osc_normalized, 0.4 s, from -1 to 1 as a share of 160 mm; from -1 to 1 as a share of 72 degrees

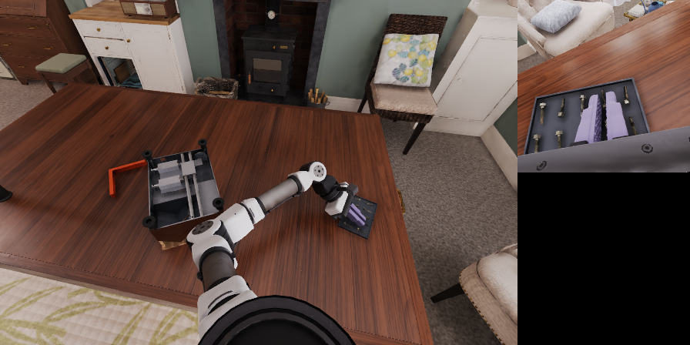R 700 -228 19, -25 -78 -57, -95 31 0, 8. Base. Head 11 48. Camera 247 15 690, 66 13 -74, 19 -98 0

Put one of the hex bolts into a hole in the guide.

[0.011, 0.146, 0.143, 0.034, -0.006, -0.023, 1.00, 0.000, 0.000, 0.000, 0.000, 0.000]
